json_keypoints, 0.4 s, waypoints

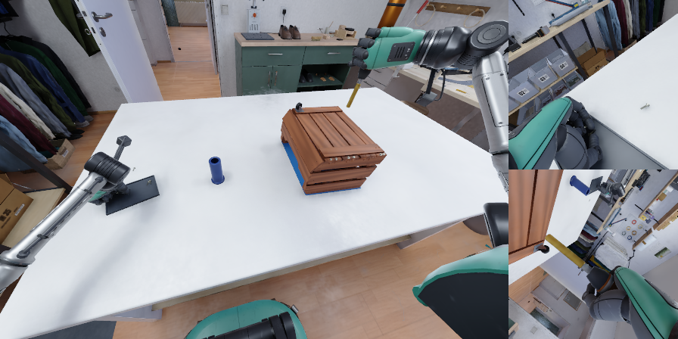R 622 -417 1131, 99 1 -11, -2 99 -14, 0, tips 34 64 102, 20 39 66, 6 37 66, -9 34 62, -22 32 59. L 573 317 758, 22 -5 -97, -22 -97 0, 1, tips 17 -35 106, 18 -59 108, 7 -43 74, -10 -40 66, -21 -39 60. Base. Head -14 37. Camera 162 -21 1244, 65 -19 -74, -23 -97 4
{"right": {"points": [503.0, -417.3, 1144.3, 622.5, -426.5, 1132.0, 622.0, -406.7, 1129.1], "thumb": [34.4, 64.5, 102.2], "index": [20.2, 38.9, 66.2], "middle": [5.5, 37.5, 66.3], "ring": [-9.3, 33.8, 61.8], "little": [-21.9, 32.1, 59.0]}, "left": {"points": [547.0, 323.3, 875.4, 570.8, 306.9, 758.5, 575.5, 327.4, 758.5], "thumb": [17.3, -35.0, 106.0], "index": [18.4, -58.8, 107.8], "middle": [6.5, -43.3, 73.8], "ring": [-9.8, -40.4, 65.8], "little": [-21.4, -39.0, 59.7]}, "base": [0.0, 0.0, 0.000], "head": [-0.240, 0.652]}

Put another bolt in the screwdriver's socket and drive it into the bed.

{"right": {"points": [502.8, -416.3, 1145.9, 622.2, -425.8, 1133.1, 621.7, -406.0, 1130.1], "thumb": [34.1, 64.9, 102.2], "index": [21.0, 45.9, 57.1], "middle": [5.3, 47.3, 59.5], "ring": [-11.0, 43.9, 53.9], "little": [-22.2, 41.9, 47.9]}, "left": {"points": [546.8, 323.5, 875.0, 570.7, 307.5, 758.1, 575.2, 327.0, 758.1], "thumb": [17.3, -39.1, 106.0], "index": [18.6, -50.5, 107.8], "middle": [6.5, -43.4, 74.0], "ring": [-9.9, -40.5, 65.0], "little": [-21.3, -38.9, 59.2]}, "base": [0.0, 0.1, 0.000]}
